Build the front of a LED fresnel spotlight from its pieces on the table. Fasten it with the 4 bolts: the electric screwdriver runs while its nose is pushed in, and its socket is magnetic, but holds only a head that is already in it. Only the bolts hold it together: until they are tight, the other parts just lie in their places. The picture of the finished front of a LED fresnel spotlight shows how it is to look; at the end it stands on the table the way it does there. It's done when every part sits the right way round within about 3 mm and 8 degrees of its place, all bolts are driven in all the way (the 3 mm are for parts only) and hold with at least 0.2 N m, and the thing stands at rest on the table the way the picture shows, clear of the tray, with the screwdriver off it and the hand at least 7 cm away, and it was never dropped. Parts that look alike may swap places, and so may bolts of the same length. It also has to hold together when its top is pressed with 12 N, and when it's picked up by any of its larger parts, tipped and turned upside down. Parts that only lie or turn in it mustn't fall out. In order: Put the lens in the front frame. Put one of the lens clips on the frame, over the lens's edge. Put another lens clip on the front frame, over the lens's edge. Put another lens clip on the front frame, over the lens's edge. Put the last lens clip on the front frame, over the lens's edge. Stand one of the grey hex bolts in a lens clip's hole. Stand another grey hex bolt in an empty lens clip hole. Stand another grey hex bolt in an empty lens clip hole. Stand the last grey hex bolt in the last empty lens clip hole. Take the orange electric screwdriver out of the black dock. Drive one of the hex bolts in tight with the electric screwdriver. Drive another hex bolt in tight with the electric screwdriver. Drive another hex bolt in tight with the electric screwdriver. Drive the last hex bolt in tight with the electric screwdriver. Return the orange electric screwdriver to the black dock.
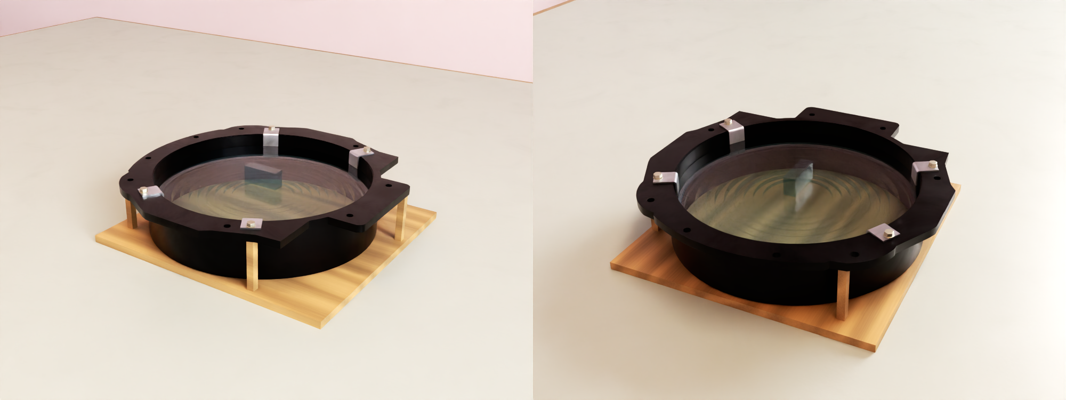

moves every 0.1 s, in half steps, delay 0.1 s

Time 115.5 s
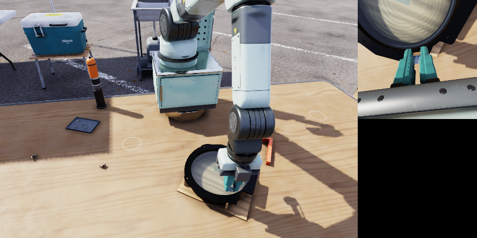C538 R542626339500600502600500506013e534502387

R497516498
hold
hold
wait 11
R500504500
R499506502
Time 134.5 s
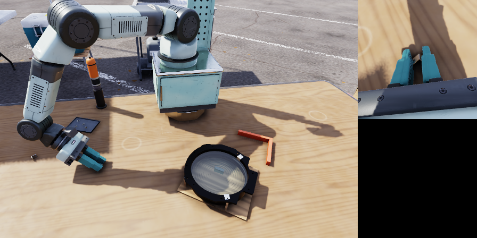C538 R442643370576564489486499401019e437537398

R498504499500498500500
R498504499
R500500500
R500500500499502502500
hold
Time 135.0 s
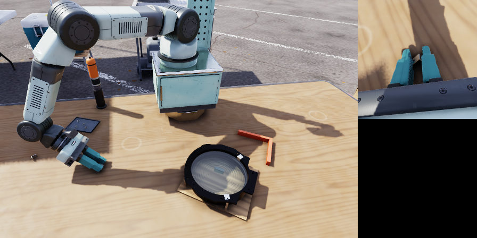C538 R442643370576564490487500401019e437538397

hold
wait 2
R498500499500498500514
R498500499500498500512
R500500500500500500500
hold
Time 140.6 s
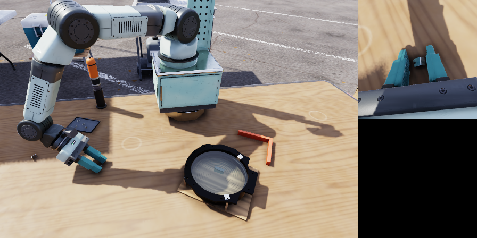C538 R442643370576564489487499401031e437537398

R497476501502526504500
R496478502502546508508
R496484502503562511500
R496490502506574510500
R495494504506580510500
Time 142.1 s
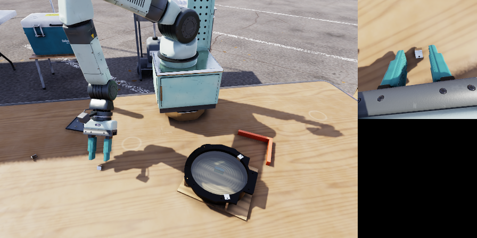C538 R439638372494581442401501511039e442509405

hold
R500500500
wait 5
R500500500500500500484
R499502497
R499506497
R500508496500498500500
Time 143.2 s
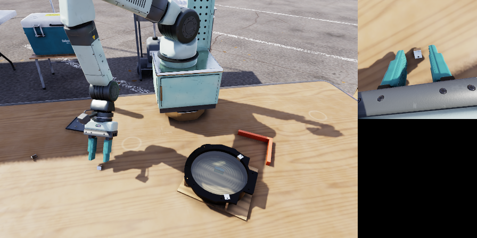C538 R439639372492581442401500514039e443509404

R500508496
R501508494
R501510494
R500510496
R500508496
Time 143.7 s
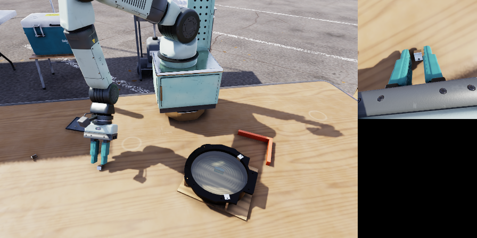C538 R439641370493581442401500513023e443512402

R500508496
R499508495
R498506496
R498506499
R500506500
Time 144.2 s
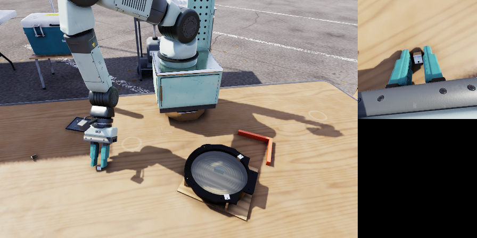C538 R439643369493581442401500513023e443514401

hold
R500502500
R500504500
hold
R500500500
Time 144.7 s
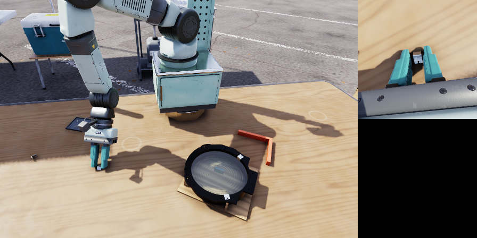C538 R439644369493581442401500513023e443515401

hold
hold
hold
hold
hold
R500500500500500500489
hold
hold
hold
hold
R500500500500500500497
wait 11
R500498500
R500490500
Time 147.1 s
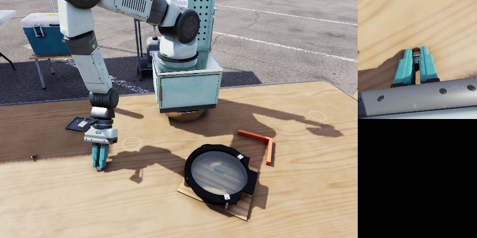C538 R439644369493581442401500513013e443515401

R503480499500498500500
R514464496503488499500
R531454490507474500500
R557450482512454500500
R577454478516438500500
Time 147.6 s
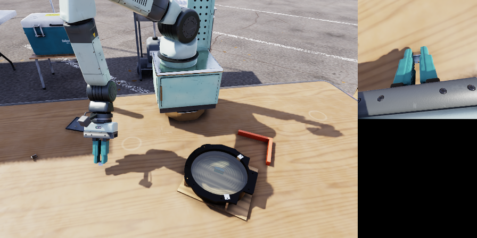C538 R443636368500583444400500501013e445507403

R585462477519430504500e515454527
R581470480518432505500
R571478481515440506500e493484524
R558486483512450507500e522488490
R565488480511446509500
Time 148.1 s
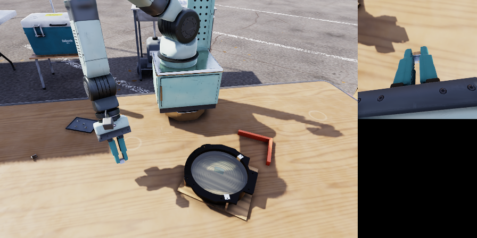C538 R463628362522591464415500447013e449497409

R581488480513436510500
R594488478514426512500
R593490479513424517500
R591492478510424519500
R589492477507426520500
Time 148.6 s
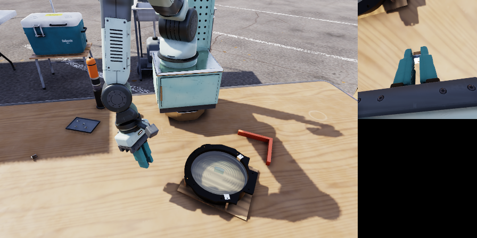C538 R484625357525596489460500408013e477493393

R590496476504426521500
R596500474502424520500
R591504474498426520500
R589506473496428519500
R578512476495434518500
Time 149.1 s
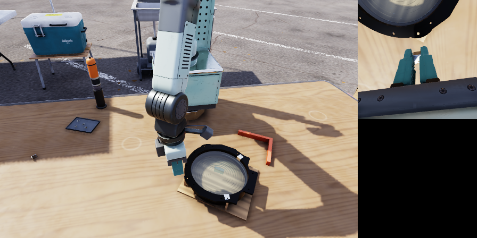C538 R508625351510599502525500403013e508494387

R567520483495446513500
R543522490495466509500
R524520495495482504500
R508512498497494501500
R502506501500498500500
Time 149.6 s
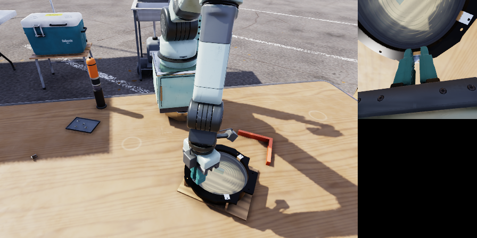C538 R520629348500600500556500417013e524498386

hold
hold
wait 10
R500502500
R498506499
R498510499
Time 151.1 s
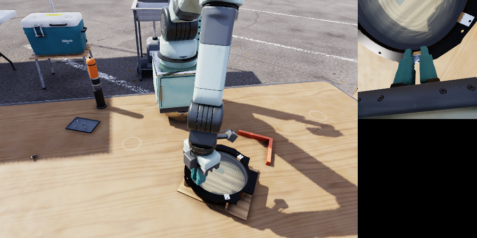C538 R520630348500600500557500418013e524499386

R500510500
R500508500
R500506500
R500506500
R501506498
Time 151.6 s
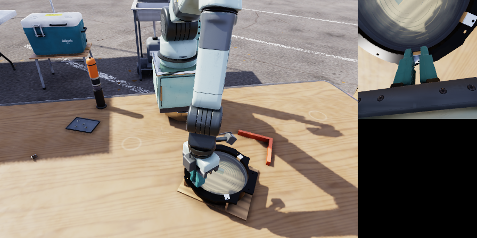C538 R520632347500600500557500418013e524501384

R499504497
R498504499
hold
R500502500500500500507
hold
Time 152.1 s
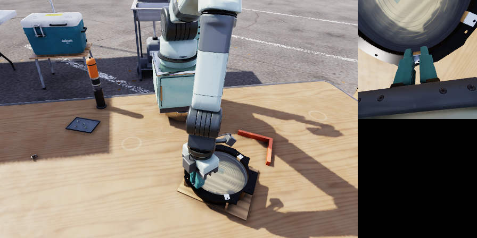C538 R520633347500600500557500418013e524501384

hold
hold
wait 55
R500496500
R500486500
R487476502500494500500
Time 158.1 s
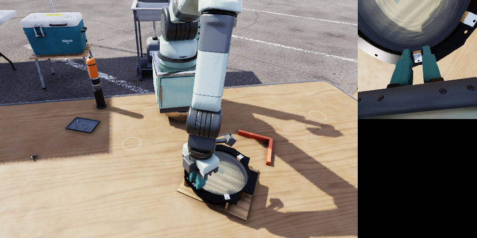C538 R520633347500600500557500418020e524501384

R466468508500484500500
R437468517500472500519
R415474523500460500500
R400482526500452500500
R395490527500448500500
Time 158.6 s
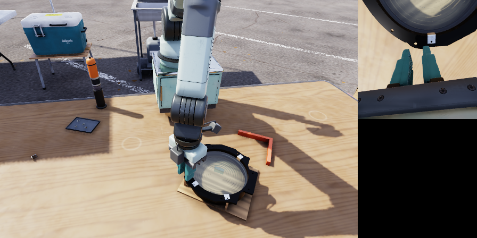C538 R508626350500600500571500429022e514495387

R396494525500448500500
R394496524500448500500
R395498523500448500500
R391500525500448500500
R392500523500448500500
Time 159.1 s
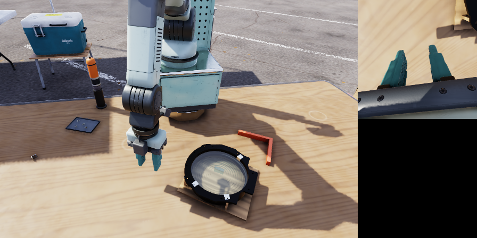C538 R481624356500600500595499468039e490492390

R395498523500448500500
R393500522499448502500
R390504522499448502500
R393508522498450499500
R392508523498450499500
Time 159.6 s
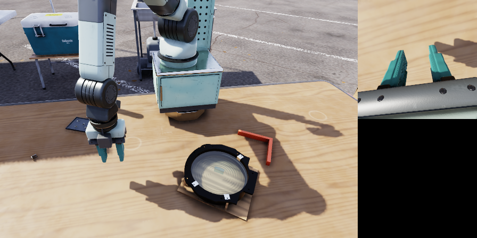C538 R456624361500600499600500510039e467493398

R397506524497448501500
R398506522496448500500
R396508525497448498500
R400510526497450498500
R396512525495448497500
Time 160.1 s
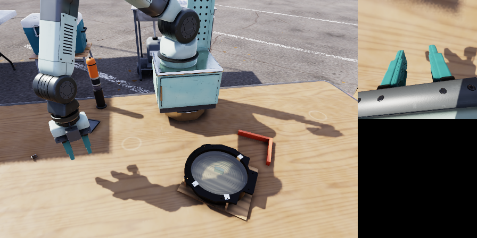C538 R427626367502600497582500557039e445500411

R398514525496450495500
R397518524496450495500
R398520522496450495500
R399522520496450495500
R398524522498450496500
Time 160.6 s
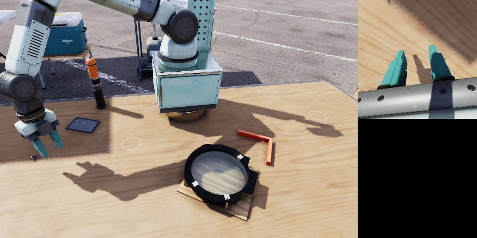C538 R400630374508600495549500587039e426514426

R407528521499454495500
R423532518499462495500
R447534511498472496500
R468528507498484499500
R486518504
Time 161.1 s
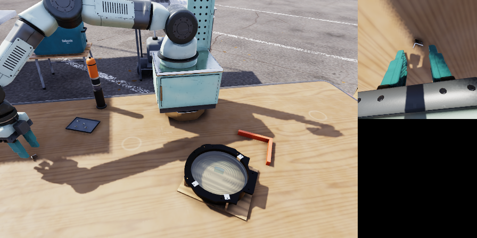C538 R379637378514599497515500599039e418536431

hold
R498502499
hold
R500500500
hold
hold
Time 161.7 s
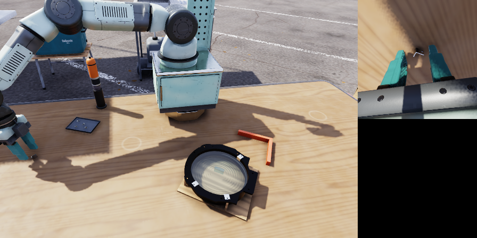C538 R377639379514599497512501599039e418539430

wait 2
R500500500500500500491
R500504500
R500508500
R500510500
R500510500500498500500
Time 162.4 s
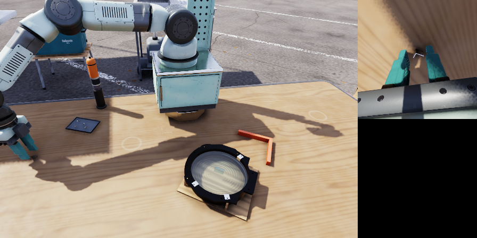C538 R377640379514599497512501599030e418539430

R500510500
R500510500
R500510500
R503510499
R503508499
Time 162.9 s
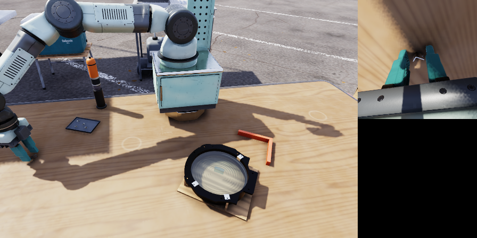C538 R377643379514599498512501599030e417541430

R500508500
R500508500
R500508500
R500506500
R499506502
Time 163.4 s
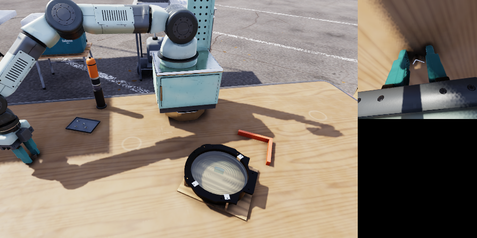C538 R377645379514599498512501599030e417543429

R500506500
hold
R500500500
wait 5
R500500500500500500488
hold
hold
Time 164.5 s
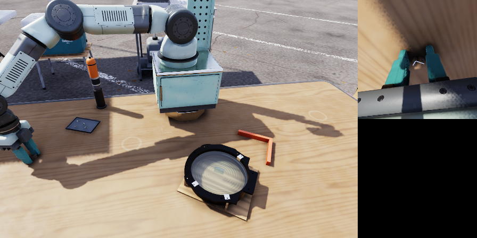C538 R377646379514599498512501599030e417543429

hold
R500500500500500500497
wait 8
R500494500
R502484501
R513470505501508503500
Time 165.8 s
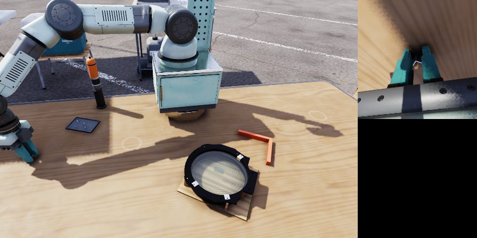C538 R377645379514599498512501599019e417543429

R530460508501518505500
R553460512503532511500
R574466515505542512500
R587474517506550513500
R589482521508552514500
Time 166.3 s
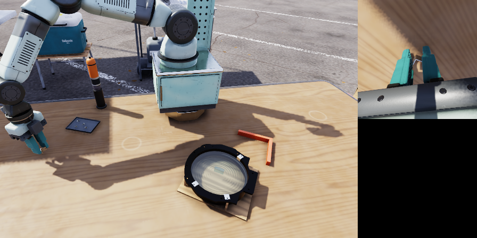C538 R387637381507600497531501595020e421524431

R594490521513552521500
R595494522523552529500
R583496520531546534496
R570500519536540534508
R563506515540536535500
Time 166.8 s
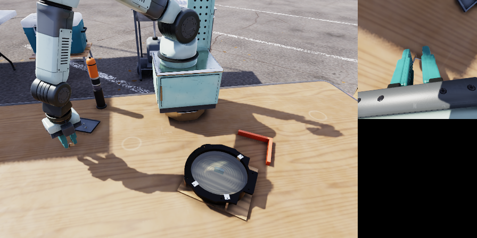C538 R412634387484597517572500569019e444504407

R557510514543534534500
R555514509547532531500
R551516508548528530500
R543520506542524524500
R535524504536520518500
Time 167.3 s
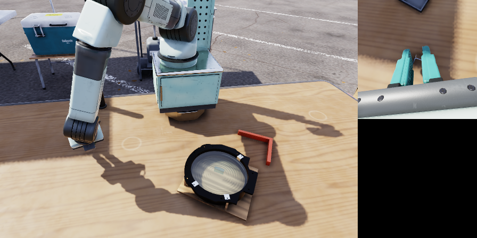C538 R426637390470576557588500547019e471517380

R521524503525512509500
R512520502513506505500
R506512501
hold
hold
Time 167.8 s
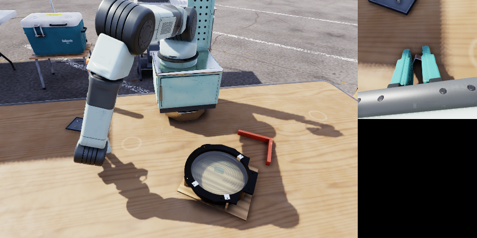C538 R430642391470565570592500539019e476531373

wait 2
R499502502
R499504502
R499506502
R500500500
hold
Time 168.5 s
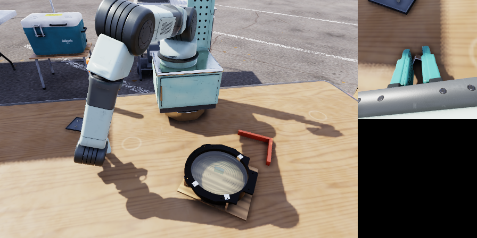C538 R430642391470565570592500539019e476531373

hold
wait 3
R498500499500500500514
R498500499500500500512
hold
hold
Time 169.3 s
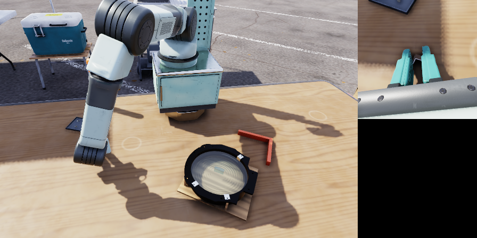C538 R430642391470565570592500539026e476531373

hold
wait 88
R500494500
R502486501
R502480501495496497500
R500482500484486491500
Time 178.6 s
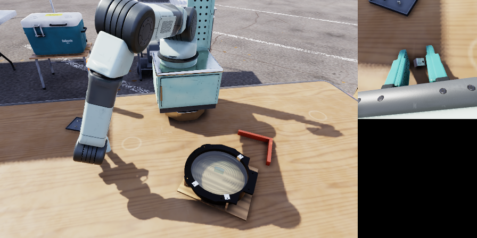C538 R430641391470565570592500539031e476530374

R500484500472476484509
R501490498464468479500
R503492499458462473500
R505494499458458469500
R505496499462456466500
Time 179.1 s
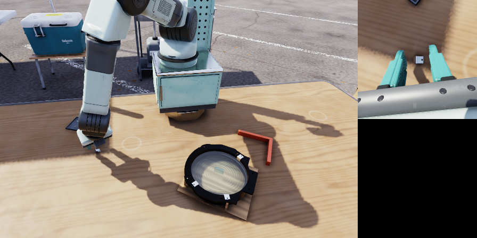C538 R430637391469586540579500562040e475512380

R504498498465452464500
R501498498472448465500
R501496498479440467500
R504498498489436480500
R504500498497436498500
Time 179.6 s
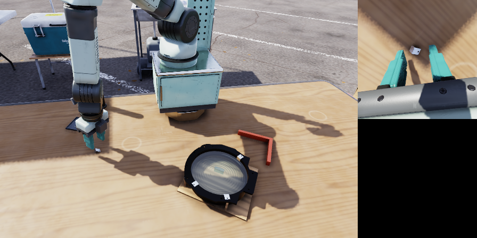C538 R431636391487599506541500591040e457500399

R506504497503440511500
R505502499503452518500e637530394
R503500499501464522500e647546397
R499500497499468525500e639558414
R499502497498464531500e647584421
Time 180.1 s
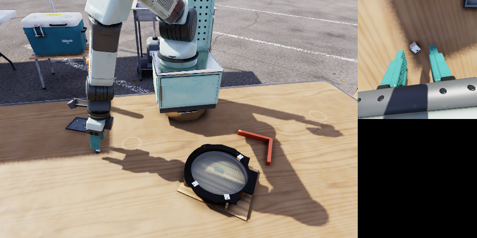C538 R432637390474597499498501600040e476504385

R500504496496456539500
R498502492492456542500
R494502490491462536500
R498506496492474526500
R504508505494486515500
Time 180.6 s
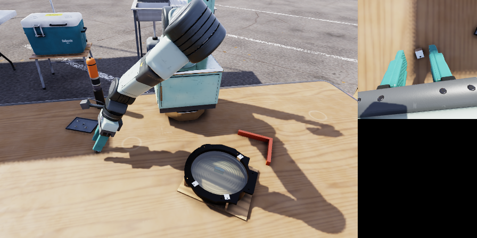C538 R432638389450584481464500593040e513532369

hold
hold
R501500503500500500500
hold
hold
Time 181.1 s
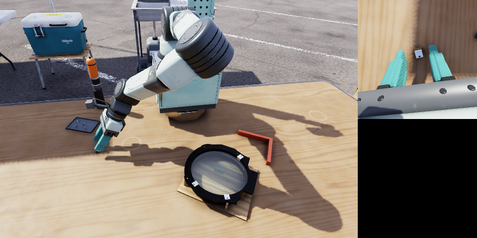C538 R432638390447581477460500592040e519541368

R500502500
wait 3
R500500500500500500484
R498502499500498500500
R496506500500496500500
R495508501500496500500
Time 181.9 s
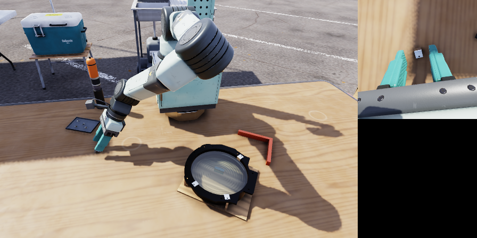C538 R432639389447581476459500591040e519541368

R496508500500496500500
R495508497500494500500
R495508497
R497508498
R497508498
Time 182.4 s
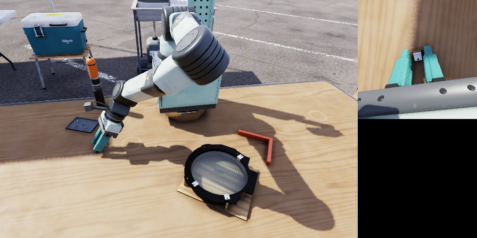C538 R431641389448581475456500590024e517545368

R497510498
R496510500
R496508500500498500500
R498504499
R501504498
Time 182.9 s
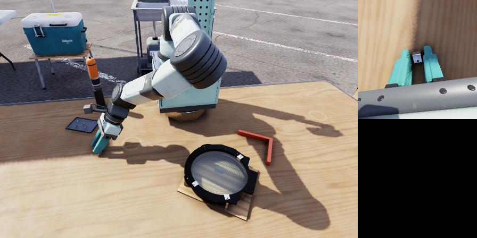C538 R430643389448581474455500589024e516547367

R501504498
R500504500
R500504500
R500504500
R500500500
hold
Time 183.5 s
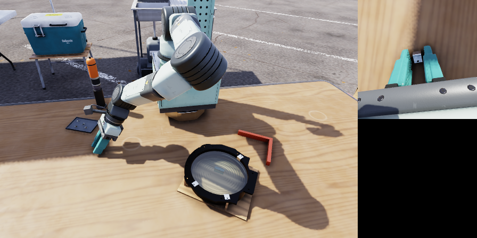C538 R430644389448581474455500589024e516548367

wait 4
R500500500500500500488
hold
hold
hold
R500500500500500500497
hold
hold
